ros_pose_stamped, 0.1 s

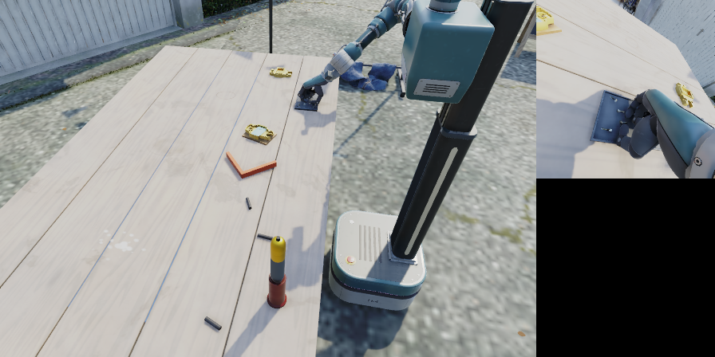R 389 -291 759, 3 13 -99, 97 -25 0, 5, tips 17 33 106, 18 61 108, 6 43 74, -10 40 66, -22 39 59. Base. Camera 310 1013 1538, 14 -71 -69, -98 -19 -1
pose: {position: {x: 0.3895, y: -0.2912, z: 0.7587}, orientation: {x: -0.788, y: -0.612, z: -0.053, w: 0.040}}
gripper: {position: 0.0049}
thumb: {thumb_x: 0.0174, thumb_y: 0.0325, thumb_z: 0.1064}
index: {index_x: 0.0180, index_y: 0.0614, index_z: 0.1075}
middle: {middle_x: 0.0063, middle_y: 0.0435, middle_z: 0.0744}
ring: {ring_x: -0.0099, ring_y: 0.0398, ring_z: 0.0659}
little: {little_x: -0.0216, little_y: 0.0393, little_z: 0.0593}
base: {forward: 0.0000, left: 0.0000, turn_left: 0.000}

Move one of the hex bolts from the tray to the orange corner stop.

pose: {position: {x: 0.3894, y: -0.2912, z: 0.7586}, orientation: {x: -0.788, y: -0.612, z: -0.053, w: 0.040}}
gripper: {position: 0.0001}
thumb: {thumb_x: 0.0174, thumb_y: 0.0374, thumb_z: 0.1064}
index: {index_x: 0.0180, index_y: 0.0565, index_z: 0.1075}
middle: {middle_x: 0.0063, middle_y: 0.0435, middle_z: 0.0739}
ring: {ring_x: -0.0099, ring_y: 0.0398, ring_z: 0.0662}
little: {little_x: -0.0213, little_y: 0.0394, little_z: 0.0591}
base: {forward: 0.0000, left: -0.0001, turn_left: 0.000}
